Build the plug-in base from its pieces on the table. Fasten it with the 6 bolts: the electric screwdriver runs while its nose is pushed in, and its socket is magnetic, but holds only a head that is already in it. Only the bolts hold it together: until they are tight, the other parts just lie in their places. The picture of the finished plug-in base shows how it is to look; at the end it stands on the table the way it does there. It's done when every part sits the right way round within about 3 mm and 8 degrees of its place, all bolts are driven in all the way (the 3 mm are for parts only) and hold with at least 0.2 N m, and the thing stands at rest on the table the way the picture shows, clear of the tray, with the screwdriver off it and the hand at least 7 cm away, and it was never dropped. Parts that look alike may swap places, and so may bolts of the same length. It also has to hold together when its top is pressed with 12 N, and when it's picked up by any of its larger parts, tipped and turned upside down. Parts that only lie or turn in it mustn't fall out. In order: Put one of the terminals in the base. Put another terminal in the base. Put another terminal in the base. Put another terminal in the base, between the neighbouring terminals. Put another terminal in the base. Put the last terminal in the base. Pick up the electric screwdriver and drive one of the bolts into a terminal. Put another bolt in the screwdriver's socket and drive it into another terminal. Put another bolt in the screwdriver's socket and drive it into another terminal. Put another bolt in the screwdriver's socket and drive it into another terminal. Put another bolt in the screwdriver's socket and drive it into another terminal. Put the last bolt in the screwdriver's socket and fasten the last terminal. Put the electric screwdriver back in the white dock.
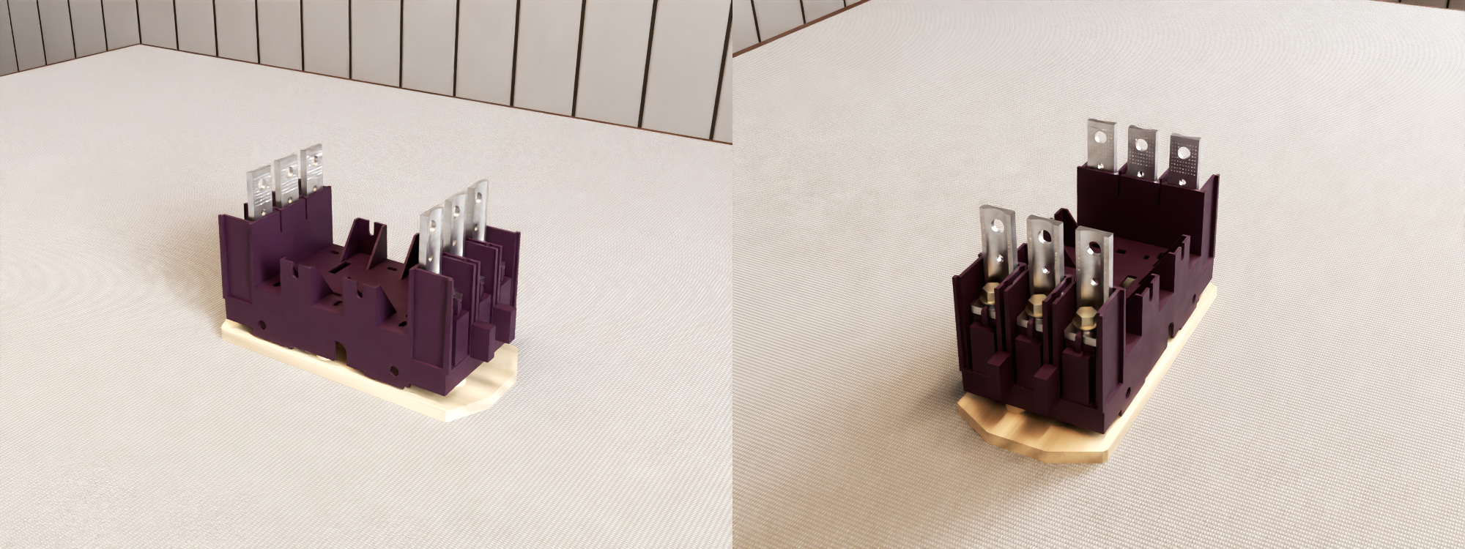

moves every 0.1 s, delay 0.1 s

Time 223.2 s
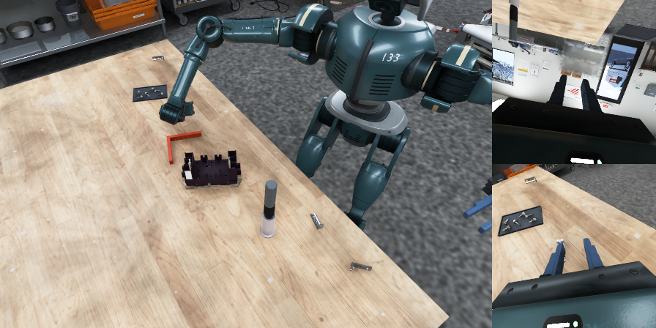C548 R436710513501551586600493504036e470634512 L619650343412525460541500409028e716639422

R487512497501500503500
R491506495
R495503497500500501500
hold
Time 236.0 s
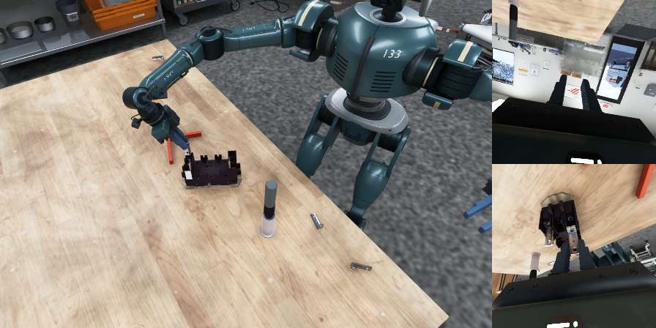C548 R452689438550587504492500600017e471633494 L619650343412525460541500409028e716638422

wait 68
R500501500
R500502500
R500503501
R501504501
R501505500500500501500e500498501
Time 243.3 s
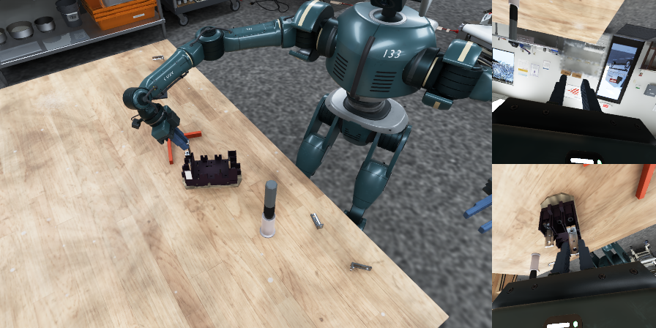C548 R452690438550587504493500600017e471633495 L619650343412525460541500409028e716638422

R500505500 Le500502500
R500505500
R500506500
R501504500
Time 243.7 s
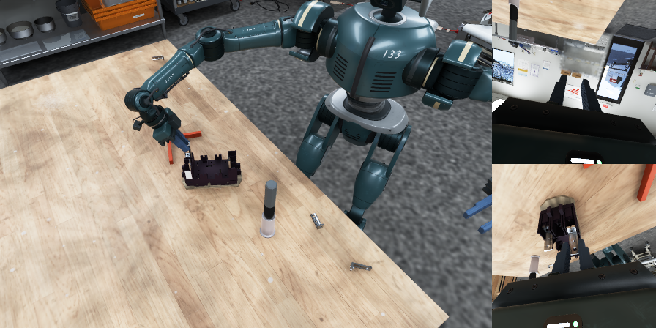C548 R453693438549587504493500600017e471634495 L619650343412525460541500409028e716639422

R501505500
R501506499
R500506499
R500505500e500499498
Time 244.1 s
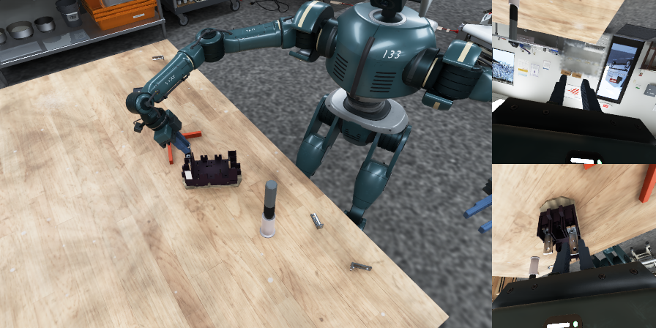C548 R453695438549587504493500600017e471635495 L619650343412525460541500409028e716638422

R500505500
R501505500
R501505500
R500503500
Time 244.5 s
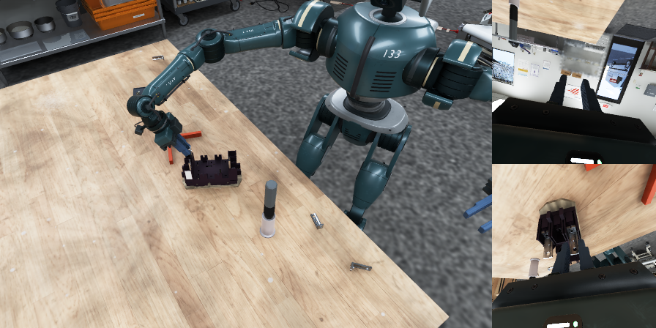C548 R453697438549587504493500600017e472635494 L619650343412525460541500409028e716638422

R500502500
hold
hold
hold
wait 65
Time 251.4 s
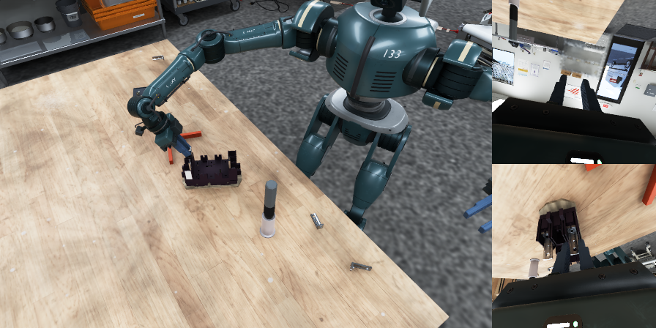C548 R453698438549587504493500600017e472635494 L619650343412525460541500409028e716638422

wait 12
R500502500500500500515
R500502500500500500511
hold
hold
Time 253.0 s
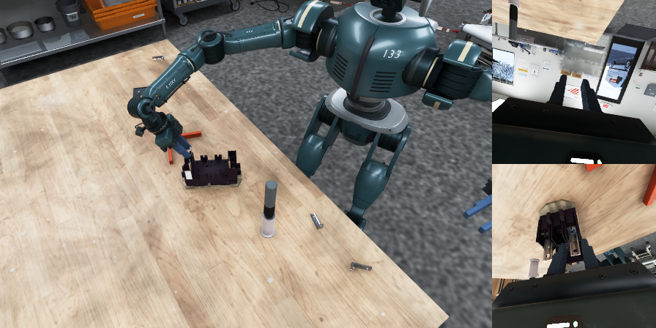C548 R453698438549587504493500600028e472636494 L619650343412525460541500409028e716638422

hold
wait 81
R500499500 L500500500501500501496
R499497500 L499499498503499502500
R499494500 L499497496506498504500
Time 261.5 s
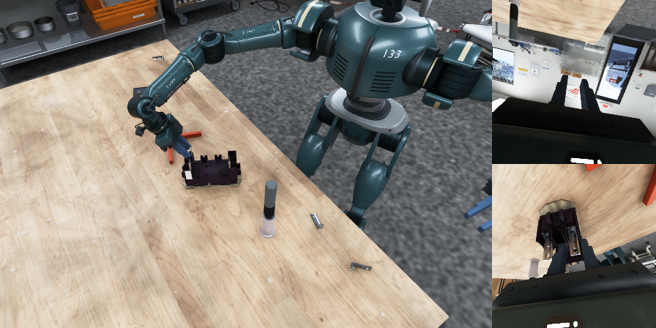C548 R453698438549587504493500600028e472635494 L619650343412525461541501409024e716638422

R498492499 L498494493510496507500
R498490500 L498492490515494511500
R498487500 L498491488519493514500
R500485502 L497491486521492516500
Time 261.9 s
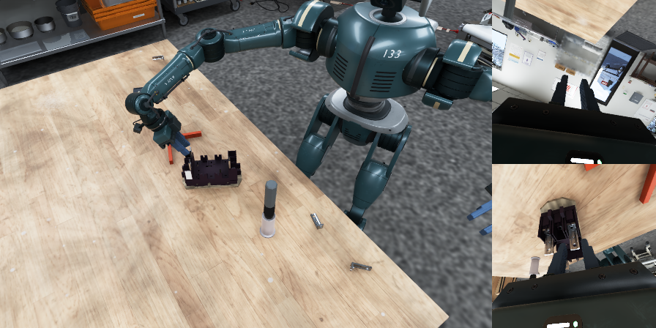C548 R452694438549587504493500600028e472634494 L618647339411521458546523414024e715637420

R503484503500500501500 L498491485522492516500
R507483506500500502500 L499492484522492516500
R512482510500500503500 L499493484522492516500
R516482513500500504500 L499496483522491516500
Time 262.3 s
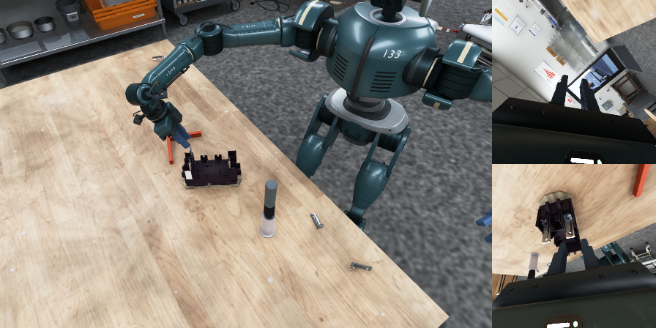C548 R454687440547588504492500600028e471631498 L617643332412513454544559433024e714635416

R518482515500500504500 L499498483522491515500
R519481516500500504500 L500500482522492515500
R520481516500500503500 L500500482522492515500
R520481517500500503500 L500501482523491515500
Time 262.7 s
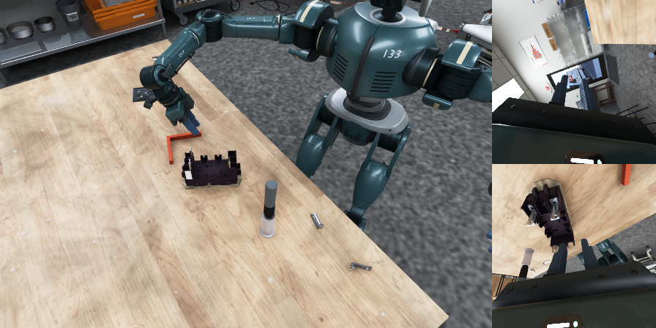C548 R462679447541591503493500600028e470627512 L617643325416510447534586463024e713634411

R520481517500500503500 L500503483523491515500
R520481516500500503500 L500505483522491515500
R519480516500499503500 L501506483522491515500
R519480516499499504500 L501508483523491515500
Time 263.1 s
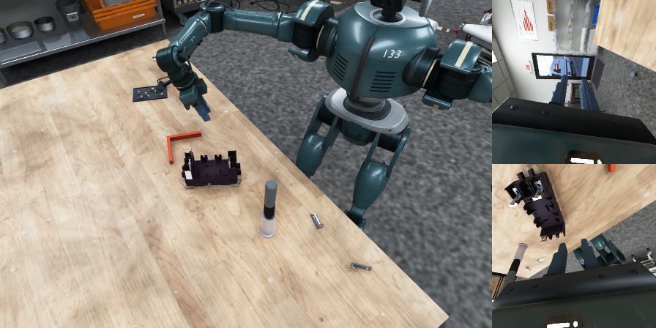C548 R471671454536593503493500600028e472625523 L617644317421510439514599498024e711631407

R519480516500500504500 L501510485523491514500
R519480516500500503500 L501511485523490514500
R519482515500500503500 L501514485523490514500
R518485514500500503500 L500515487522491514500
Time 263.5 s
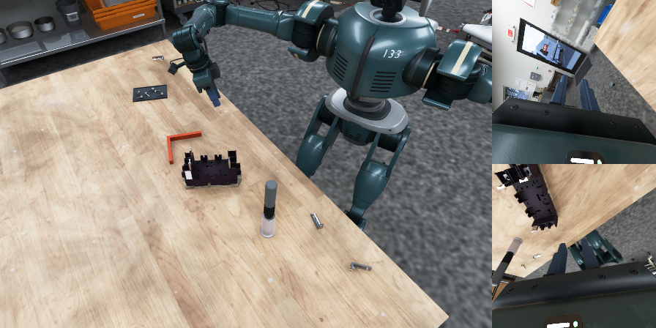C548 R479662461530595502492500600028e474624531 L617649311427515433490594532024e708629402

R515486512500500502500 L500517489522490514500
R512488510500500502500 L499518490523490514500
R509491507500500502500 L499519491523490513500
R507494505 L499521492523490513500
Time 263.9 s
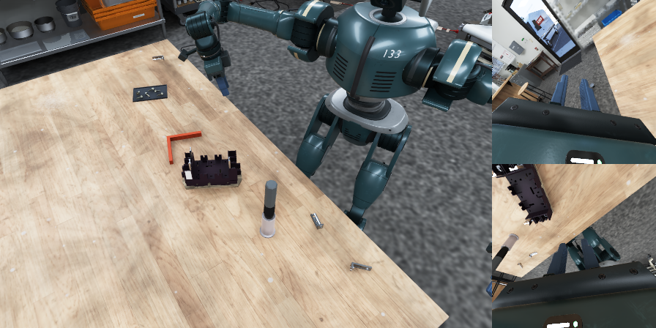C548 R485656466526597502492500600028e476624537 L617656306433523430465574558024e706627398

R504497503 L499521494523490513500
R502498502500500500500 L499521495523490513500
L499523497523489513500
L498524499523489513500
